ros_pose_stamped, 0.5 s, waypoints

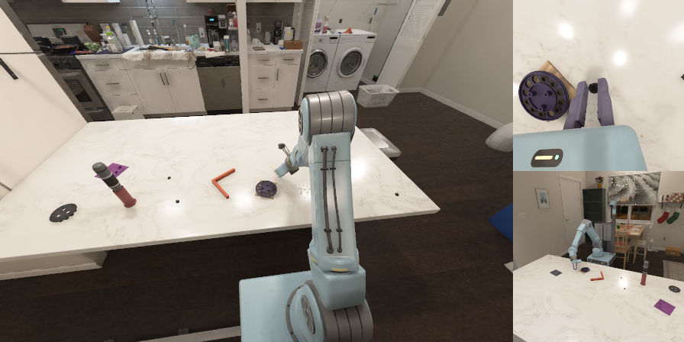R 606 -16 809, 42 32 -85, 61 -79 0, 15. Base. Camera 21 175 1397, 71 -8 -70, -12 -99 0
pose: {position: {x: 0.6057, y: -0.0161, z: 0.8086}, orientation: {x: -0.910, y: -0.309, z: -0.261, w: 0.086}}
gripper: {position: 0.0155}
base: {forward: 0.0000, left: 0.0000, turn_left: 0.000}

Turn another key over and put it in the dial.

pose: {position: {x: 0.5214, y: 0.0301, z: 0.8192}, orientation: {x: -0.902, y: -0.332, z: -0.260, w: 0.092}}
gripper: {position: 0.0089}
base: {forward: 0.0000, left: -0.0007, turn_left: 0.000}
